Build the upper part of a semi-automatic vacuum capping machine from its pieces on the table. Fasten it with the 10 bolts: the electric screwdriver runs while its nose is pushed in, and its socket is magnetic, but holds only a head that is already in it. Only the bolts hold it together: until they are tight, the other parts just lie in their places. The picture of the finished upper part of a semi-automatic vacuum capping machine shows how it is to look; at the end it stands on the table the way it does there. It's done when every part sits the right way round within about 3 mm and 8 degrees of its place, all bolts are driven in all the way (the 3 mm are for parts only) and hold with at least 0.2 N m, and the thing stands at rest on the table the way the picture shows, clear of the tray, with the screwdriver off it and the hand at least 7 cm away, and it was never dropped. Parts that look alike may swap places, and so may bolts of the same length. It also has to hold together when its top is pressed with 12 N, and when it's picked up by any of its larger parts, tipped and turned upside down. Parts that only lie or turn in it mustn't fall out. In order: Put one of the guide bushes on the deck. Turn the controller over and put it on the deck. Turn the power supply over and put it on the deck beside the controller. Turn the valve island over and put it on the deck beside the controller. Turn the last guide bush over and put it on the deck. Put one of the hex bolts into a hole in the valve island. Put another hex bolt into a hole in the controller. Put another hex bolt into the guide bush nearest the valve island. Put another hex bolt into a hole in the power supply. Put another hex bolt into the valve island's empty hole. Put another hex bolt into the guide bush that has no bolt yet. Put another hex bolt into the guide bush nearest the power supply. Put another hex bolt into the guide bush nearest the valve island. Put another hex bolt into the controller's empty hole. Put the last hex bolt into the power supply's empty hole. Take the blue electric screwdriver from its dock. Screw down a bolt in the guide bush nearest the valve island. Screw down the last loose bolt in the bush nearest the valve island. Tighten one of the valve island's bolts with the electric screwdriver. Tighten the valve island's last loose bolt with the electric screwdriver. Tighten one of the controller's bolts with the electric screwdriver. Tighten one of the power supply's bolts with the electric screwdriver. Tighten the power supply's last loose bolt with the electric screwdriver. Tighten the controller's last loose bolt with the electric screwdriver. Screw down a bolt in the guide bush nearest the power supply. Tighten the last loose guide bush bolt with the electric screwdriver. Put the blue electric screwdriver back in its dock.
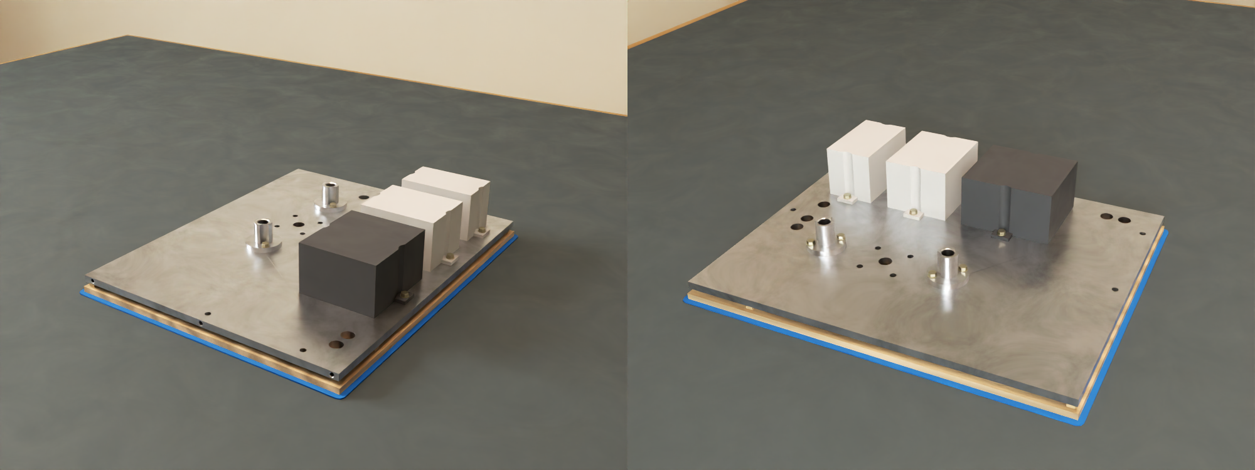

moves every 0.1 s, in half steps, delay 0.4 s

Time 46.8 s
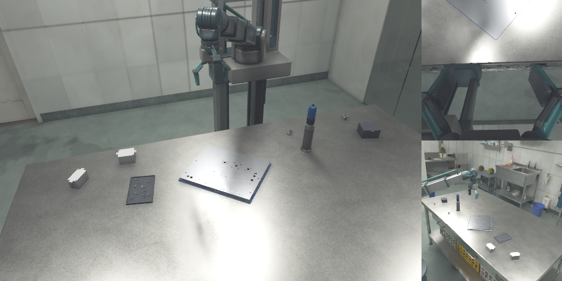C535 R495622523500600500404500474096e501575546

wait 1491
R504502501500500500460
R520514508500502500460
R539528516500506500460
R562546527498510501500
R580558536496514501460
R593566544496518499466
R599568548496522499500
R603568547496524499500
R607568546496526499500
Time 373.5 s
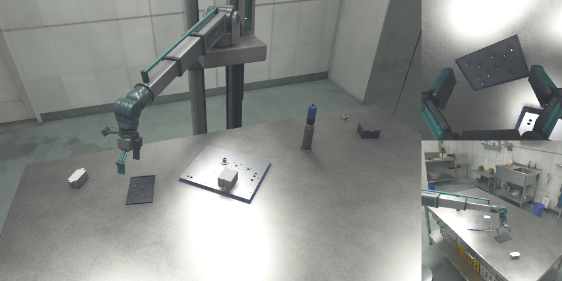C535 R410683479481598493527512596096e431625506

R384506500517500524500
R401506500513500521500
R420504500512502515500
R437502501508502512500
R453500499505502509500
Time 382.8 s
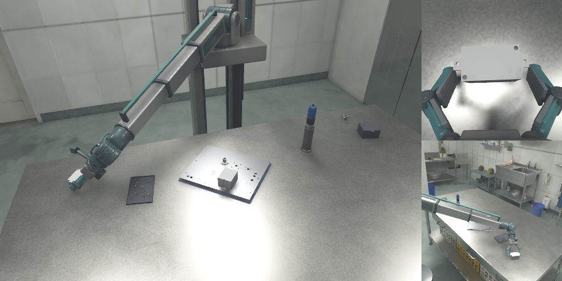C535 R364702483432571520528500596078e413656494

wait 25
R500498500
R500482500499500498500
R500460500499500496500
R500452500494506487500
R503460501486510477500
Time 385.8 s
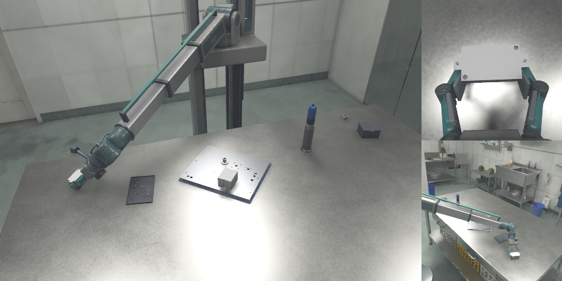C535 R364702483432571520528500596065e413656494

R500474500480514467500
R501482502479514463500
R500484500478514461500
R500486500478514461500
R500490500477514459500
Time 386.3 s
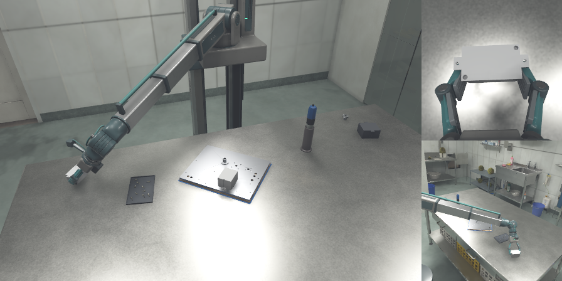C535 R364695484441579518532502595065e409646495

R498490501478514461500
R496490501476514462500
R496492501476514462500
R494492502476512460500
R494492500476512460500
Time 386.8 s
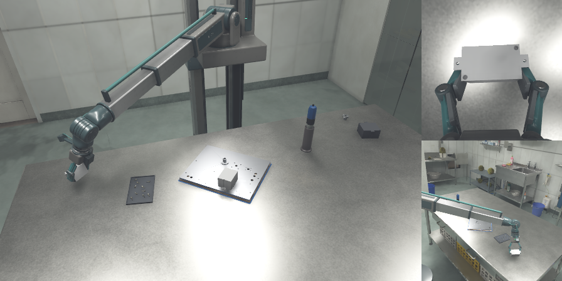C535 R364692484467594509543506590065e396636500

R492496503476512460500
R492500501476512462500
R492502503476510462500
R494504502476510462500
R496506501476510460500
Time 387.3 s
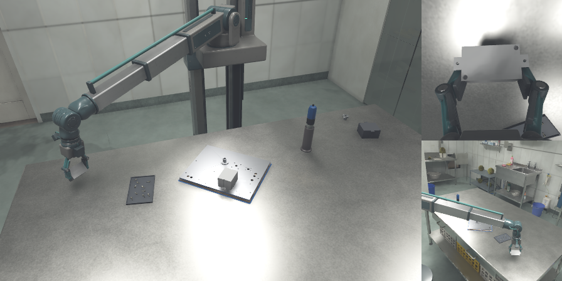C535 R362691484495600494553508584065e381632507

R498508501476510460500
R498508501474510462500
R498510501474510462500
R498510501474510462500
R499512498474510460500
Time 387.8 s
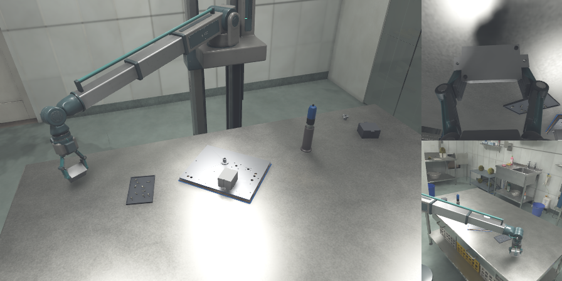C535 R361692485521595477561506579065e366635516

R497512499474510462500
R499514498475510464500
R500518500481506475500
R502522499488504485500
R502520499494502494500
